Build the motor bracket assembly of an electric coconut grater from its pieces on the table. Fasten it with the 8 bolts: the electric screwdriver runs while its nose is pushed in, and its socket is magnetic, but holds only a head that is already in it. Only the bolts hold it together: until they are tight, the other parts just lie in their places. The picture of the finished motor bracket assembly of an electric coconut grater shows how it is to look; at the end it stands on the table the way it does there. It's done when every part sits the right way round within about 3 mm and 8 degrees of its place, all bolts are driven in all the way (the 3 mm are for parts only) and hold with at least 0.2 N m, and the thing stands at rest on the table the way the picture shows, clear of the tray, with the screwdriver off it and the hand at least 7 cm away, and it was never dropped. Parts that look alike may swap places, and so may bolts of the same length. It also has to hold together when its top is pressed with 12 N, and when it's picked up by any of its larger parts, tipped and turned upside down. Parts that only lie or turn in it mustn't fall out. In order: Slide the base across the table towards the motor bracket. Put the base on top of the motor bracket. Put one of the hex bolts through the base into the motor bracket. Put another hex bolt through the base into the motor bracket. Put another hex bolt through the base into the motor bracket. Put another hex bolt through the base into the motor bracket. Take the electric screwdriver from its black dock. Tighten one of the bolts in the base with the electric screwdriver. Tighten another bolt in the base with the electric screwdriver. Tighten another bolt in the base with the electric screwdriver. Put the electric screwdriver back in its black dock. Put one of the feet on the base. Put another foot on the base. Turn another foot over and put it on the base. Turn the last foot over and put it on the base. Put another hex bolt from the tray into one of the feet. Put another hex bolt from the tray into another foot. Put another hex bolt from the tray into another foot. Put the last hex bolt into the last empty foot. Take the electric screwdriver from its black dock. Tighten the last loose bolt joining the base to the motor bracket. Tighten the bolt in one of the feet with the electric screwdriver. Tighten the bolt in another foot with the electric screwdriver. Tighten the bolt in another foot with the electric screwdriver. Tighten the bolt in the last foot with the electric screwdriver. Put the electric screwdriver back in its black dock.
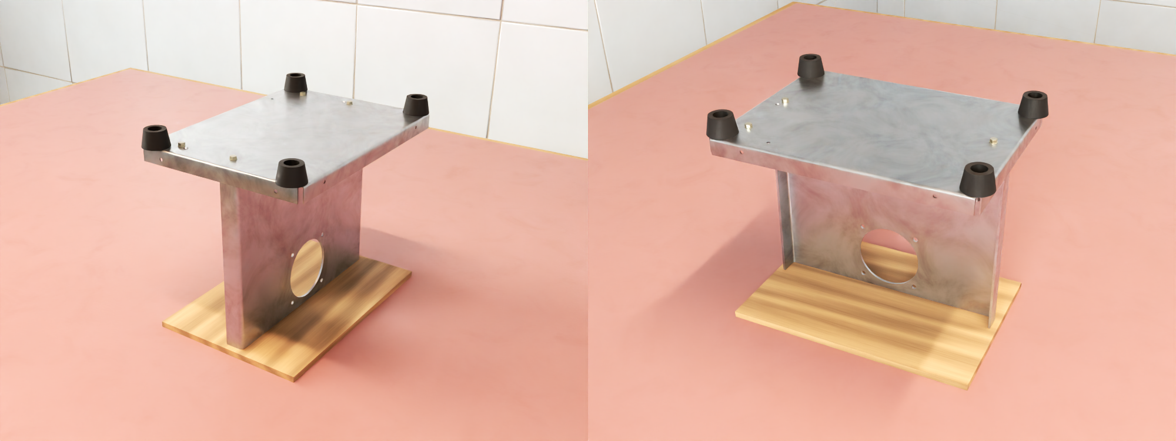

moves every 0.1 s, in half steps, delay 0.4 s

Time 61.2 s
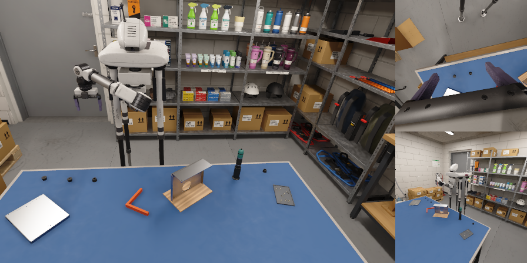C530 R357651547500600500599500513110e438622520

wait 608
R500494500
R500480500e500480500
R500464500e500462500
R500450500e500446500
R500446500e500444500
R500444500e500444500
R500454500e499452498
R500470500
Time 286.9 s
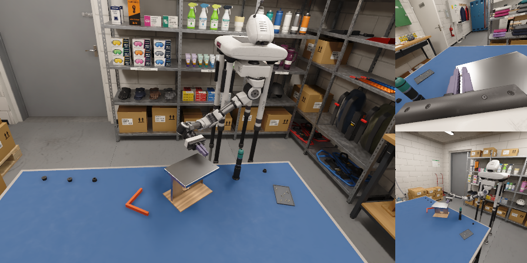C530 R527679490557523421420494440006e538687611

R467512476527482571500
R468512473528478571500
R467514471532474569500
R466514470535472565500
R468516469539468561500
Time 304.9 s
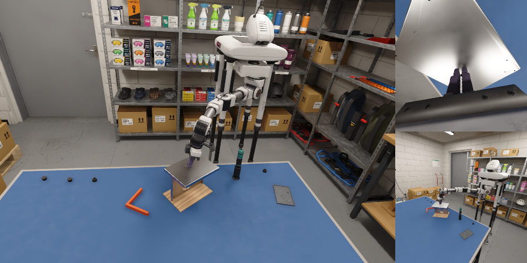C530 R505686475479598498513501401006e551631561

R502496499
hold
hold
hold
hold
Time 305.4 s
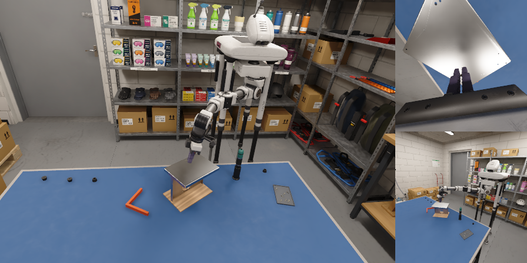C530 R506679474479598498513501401006e552628560

B500498500
B500492500
B499483500
B499474500
B499467499
B499462499
B499460499
B499459500
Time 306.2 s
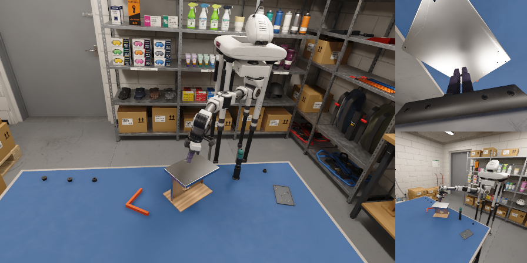C530 R502679474479598498513501401006e547628559

B499460500
B498464500
B499470500
B499477500
B500484500
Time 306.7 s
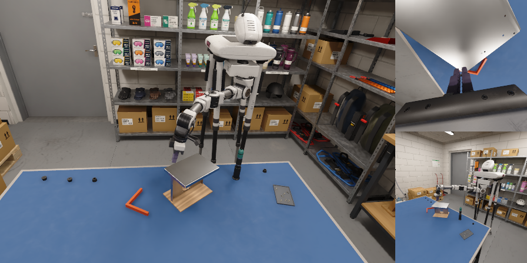C530 R482679473479598498513500401006e527628558

hold
hold
hold
hold
hold
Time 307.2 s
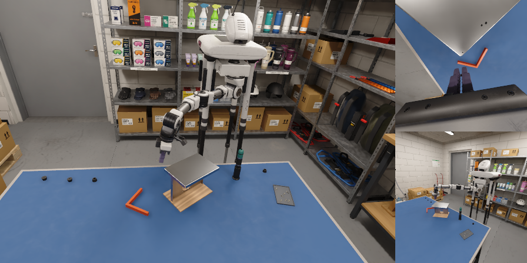C530 R469680472479598498513500401006e516628557

hold
hold
hold
hold
hold
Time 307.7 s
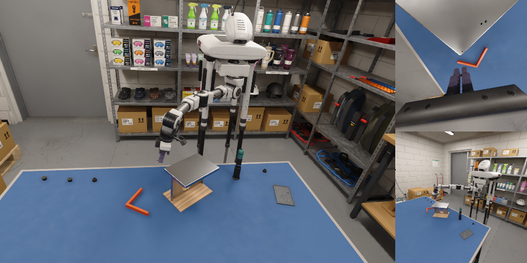C530 R469679472479598498512500401006e516628557

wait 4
R502498499500498500500
R508494498502496499500
R523492494503490496500
R548494484504484494500
R570498479506478493500
R592504475505474491500
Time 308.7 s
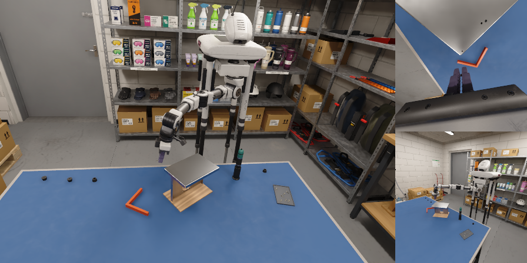C530 R470679472479598498513501401006e516628557

R602506472505474491500
R606504471505474491500
R603504470505476491500
R603510470504476489500
R601516471504474489500
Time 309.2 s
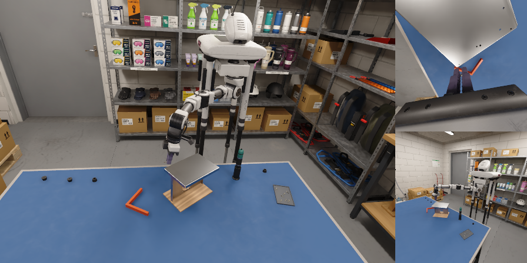C530 R485679467485599498530503405006e518628555

R600518473505474491500
R597518477503474492500
R589516478502474490500
R571514482500478491500
R545510488501484493500
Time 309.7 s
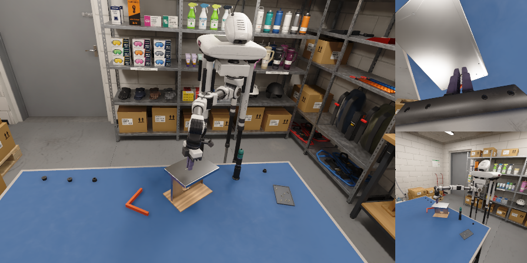C530 R511681459493600500550503414006e527629549

R522506494500490496500
hold
hold
hold
hold
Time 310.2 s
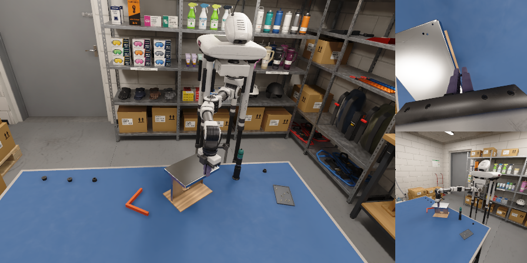C530 R528684455499600501565501424006e533631546

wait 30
R500504500
R499512498
R499522498
R500534496
R500538496
R497530499500498500500
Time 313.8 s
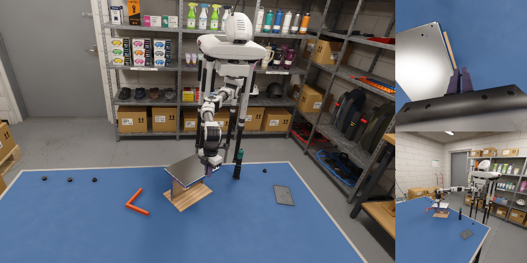C530 R529685455500600500566500425006e533632546

R495518504
R491508509
R491502509
R492500506
R495500504
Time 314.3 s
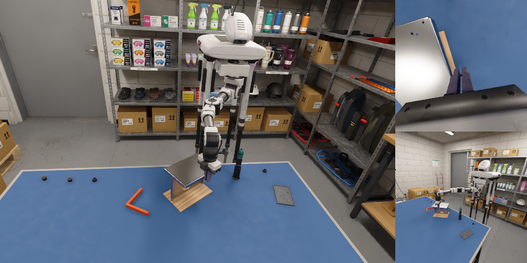C530 R529692455500600501567501425006e533635545

R495500504
R494500507
R496500506
R495500504
R495500504
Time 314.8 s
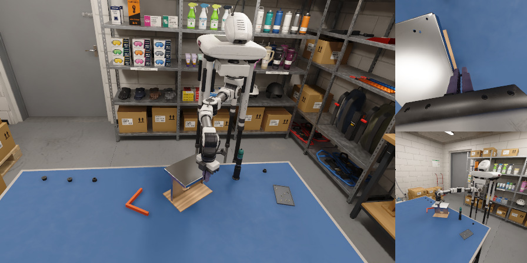C530 R527693456500600500567500426006e530635547

R495500504
R495500504
hold
hold
hold
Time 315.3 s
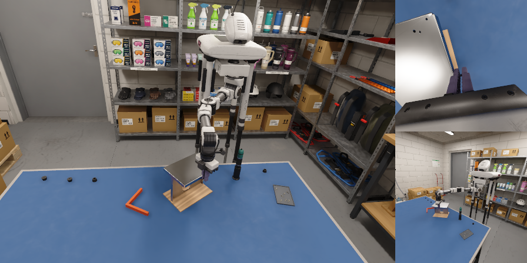C530 R526693457500600500567500425006e528636548

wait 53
R502500504
R504500505
R507498506
R507498506
R504498505
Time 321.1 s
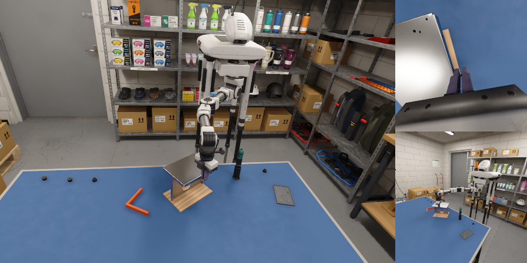C530 R525693458500600501567500425006e527636549

R502500504
R499502503
R497502504
hold
R497500504
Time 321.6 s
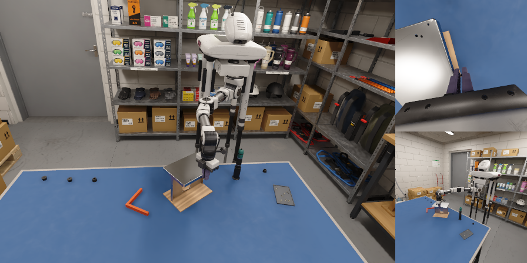C530 R527693459500600500567500425006e525636550

hold
R498500501
hold
R498500501
hold
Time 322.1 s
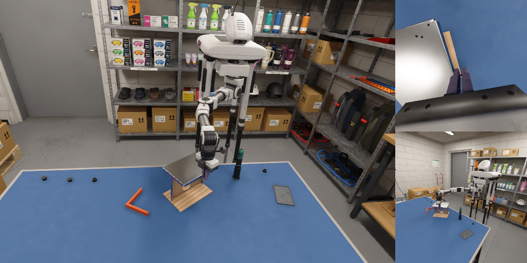C530 R526693460500600500567500426006e524636550

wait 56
R499496498
R502488495
R506472493501502502500
R509454496501504502500
R506444504500514500500
R504444514500528500500
R505452529500542500500
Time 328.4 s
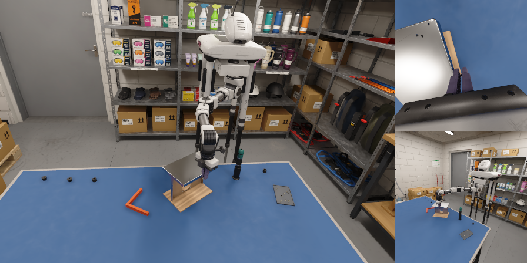C530 R526690459500600501566501425006e526634550

R510454546500554500500
R510456564500564500500
R509460577500572500500e432490558
R509468582502576499500
R510480584501578497500
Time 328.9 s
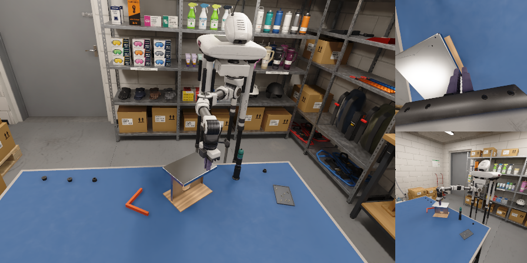C530 R528678464499600500544501410006e520628554

R511492581501578497500
R511504576502576499500
R510520568502572499500
R510536559502566499500
R509550547500558500500
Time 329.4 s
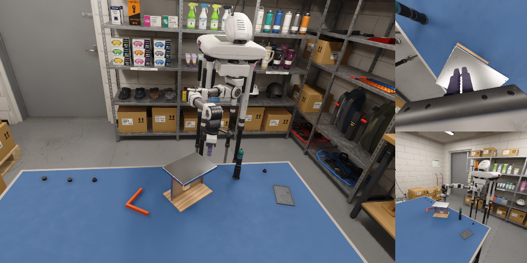C530 R531671484500600500481500402006e504626569

R508558532500548500500
R505556520500536500500
R502544510500522500500
R500530504500512500500
R501514502
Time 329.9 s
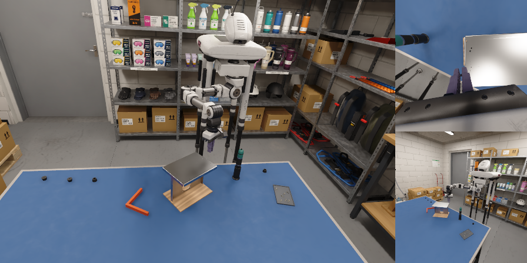C530 R533680497500600500433500426006e497630579

hold
hold
hold
hold
hold
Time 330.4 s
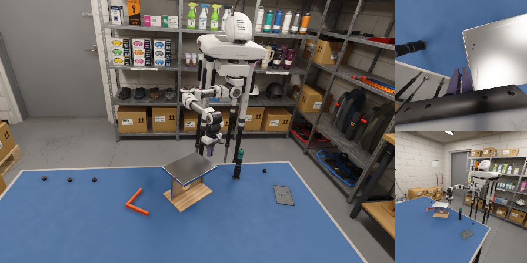C530 R533687499500600500425500434006e496634581

R500506500
R498516501
R498526501
R496530502
R499530503499500498500e497524504
R499524503
R498516501
hold
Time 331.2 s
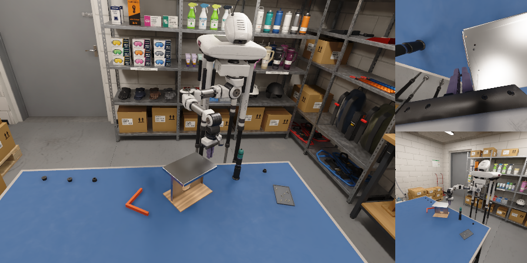C530 R533691499500600500425500434006e496636581

hold
hold
hold
hold
hold
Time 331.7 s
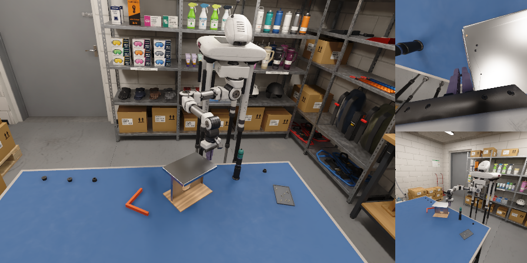C530 R533694499501600500425501434006e495639582

hold
hold
hold
hold
hold
hold
hold
hold
hold
R500506500
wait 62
R497500499
hold
R497500499
hold
R497500499
